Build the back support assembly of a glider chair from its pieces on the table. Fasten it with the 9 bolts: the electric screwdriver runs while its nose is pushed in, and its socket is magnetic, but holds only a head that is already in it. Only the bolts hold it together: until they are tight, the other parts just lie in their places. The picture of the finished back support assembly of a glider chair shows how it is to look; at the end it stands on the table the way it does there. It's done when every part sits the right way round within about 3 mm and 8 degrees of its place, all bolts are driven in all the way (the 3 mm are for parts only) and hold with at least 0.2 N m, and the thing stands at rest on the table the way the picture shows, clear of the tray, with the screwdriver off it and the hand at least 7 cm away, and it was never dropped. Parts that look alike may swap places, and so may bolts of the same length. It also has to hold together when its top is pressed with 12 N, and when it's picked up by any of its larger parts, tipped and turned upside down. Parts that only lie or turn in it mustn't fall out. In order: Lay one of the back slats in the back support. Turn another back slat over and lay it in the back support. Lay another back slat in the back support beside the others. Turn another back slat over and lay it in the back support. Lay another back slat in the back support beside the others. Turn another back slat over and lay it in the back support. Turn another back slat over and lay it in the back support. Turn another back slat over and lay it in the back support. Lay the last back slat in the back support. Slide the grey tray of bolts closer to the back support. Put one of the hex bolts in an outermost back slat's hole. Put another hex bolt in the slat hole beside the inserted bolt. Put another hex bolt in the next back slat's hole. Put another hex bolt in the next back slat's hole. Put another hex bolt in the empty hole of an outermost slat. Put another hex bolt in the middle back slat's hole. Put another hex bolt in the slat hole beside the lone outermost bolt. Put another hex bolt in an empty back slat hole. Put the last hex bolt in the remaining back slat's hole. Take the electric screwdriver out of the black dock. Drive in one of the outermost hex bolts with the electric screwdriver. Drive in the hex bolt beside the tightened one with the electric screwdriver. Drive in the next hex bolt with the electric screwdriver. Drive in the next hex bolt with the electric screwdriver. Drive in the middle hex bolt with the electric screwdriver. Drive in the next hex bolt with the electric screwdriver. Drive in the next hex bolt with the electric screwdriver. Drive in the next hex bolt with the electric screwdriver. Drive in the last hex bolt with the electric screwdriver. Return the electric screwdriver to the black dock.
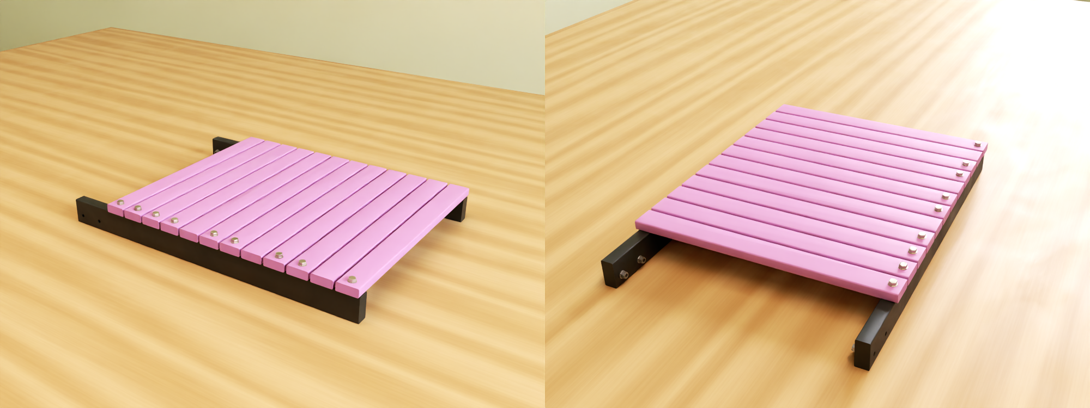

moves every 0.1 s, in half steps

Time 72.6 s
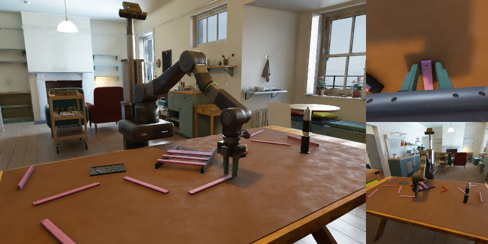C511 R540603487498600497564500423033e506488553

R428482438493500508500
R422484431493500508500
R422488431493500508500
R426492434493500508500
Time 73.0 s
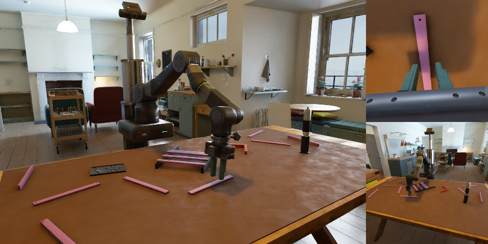C511 R524600473491599492564500423033e498489547

R439494446494500508500
R449496457496500506500
R466496472496500504500
R477496483
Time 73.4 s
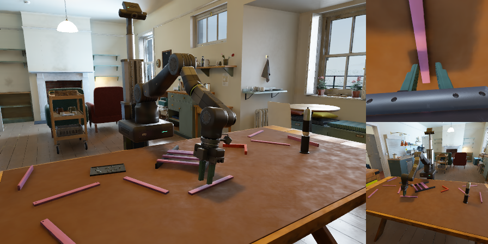C511 R513599463487599490564500423033e494492542

R490496495
hold
hold
hold
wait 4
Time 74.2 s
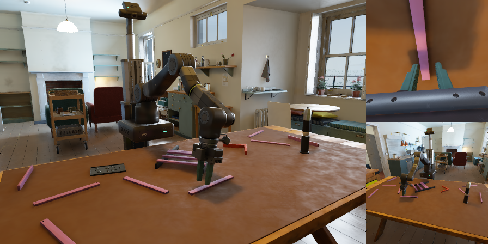C511 R512599462487598489564500423033e493492542

R502500506500500500503
R513502515500500498500
R528504528506500494500
R541510542513500485500
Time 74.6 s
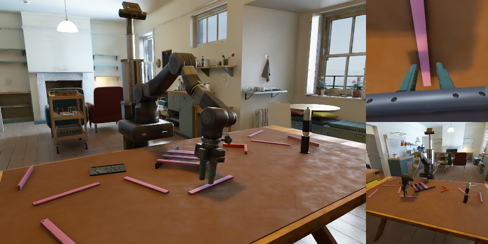C511 R516600466490599492564500423036e494491543

R543514543515500481496
R530516532511500483500
R513518519507500490500
R502518508504500496506
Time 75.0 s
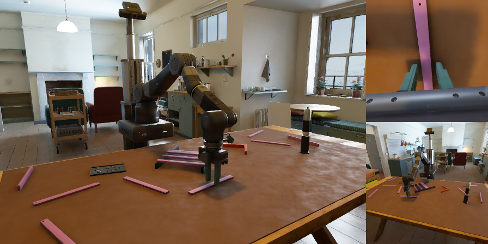C511 R522604472500600500564500423032e495491543

R500514502
hold
hold
R498498502500500500489
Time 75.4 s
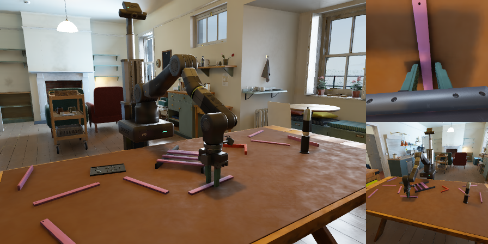C511 R522606472500600500564500423022e495493543

R498498502
R498498502500500500480
hold
hold
R500498500
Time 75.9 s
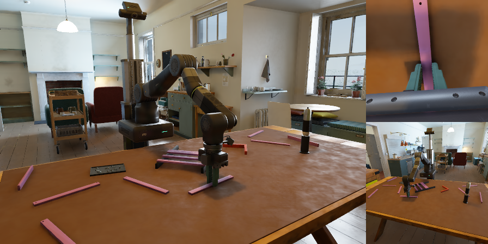C511 R522606472500600500564500423019e495493543

hold
hold
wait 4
R498488504
R498474508
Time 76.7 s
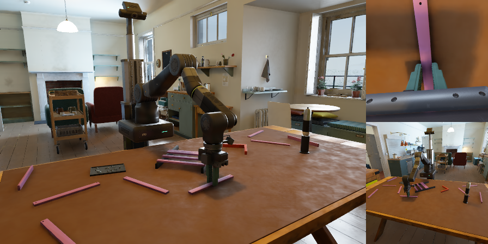C511 R522604472500600500564500423019e495492543

R499458516500510500500
R500452526500524500500
R500452534500542498500
R498460540500558496500
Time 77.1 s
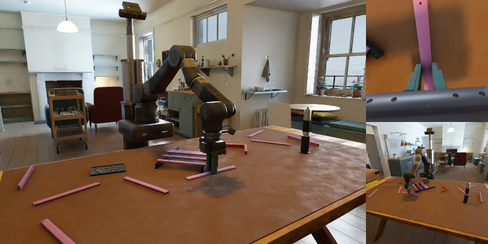C511 R522595478501600499545499410019e494482547

R497468544500566496500
R497472548500568498500
R497476550502568498500
R497478550502568496500
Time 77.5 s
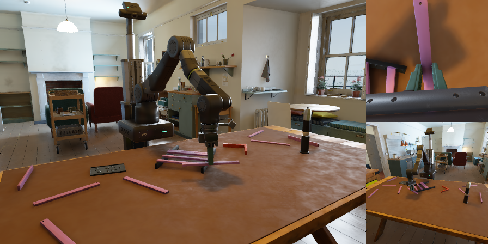C511 R521590488503600499495499400019e493472553

R497480548502570496500
R497482550502570496500
R497482552504570496500
R497484554504568496500
